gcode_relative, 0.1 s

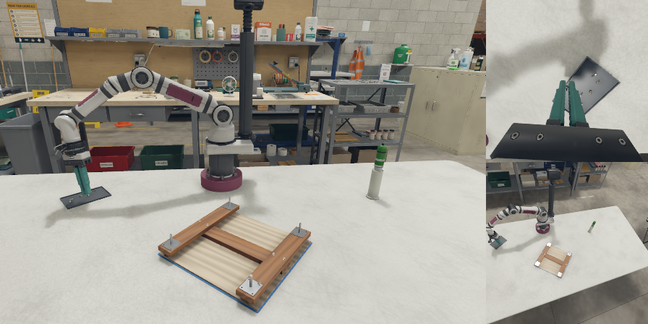R 120 -479 808, 11 11 -99, -39 -91 -15, 6. Camera 1093 -66 1278, -92 13 -36, 13 99 2

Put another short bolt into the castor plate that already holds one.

G91 G1 X15.5 Y12.2 Z3.9 A1.3 B-1.9 C2.0 S0.0
